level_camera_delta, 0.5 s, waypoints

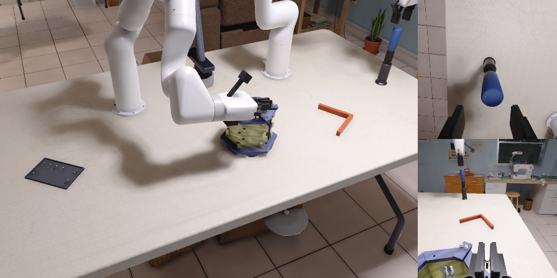R 161 620 963, 90 17 40, 41 -2 -91, 6. L 733 528 1437, 0 100 0, -86 0 -51, 56. Camera 1572, 0 62 79, 100 0 0

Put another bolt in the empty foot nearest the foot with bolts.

R500512499500501500494 L500500500500500500500
